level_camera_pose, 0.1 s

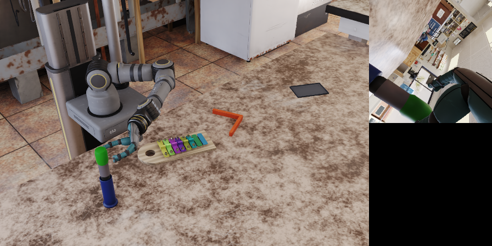R -242 768 940, -84 12 -53, 52 -13 -85, 71, tips 13 -3 104, 18 79 107, 3 82 105. Base. Camera 967, -2 58 82, 100 3 0
R440692485416512447552487415071t500500500i500500500m500500500 B500500500

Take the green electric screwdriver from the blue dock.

R431692480416512447552487416066t500507501i500504499m500497500
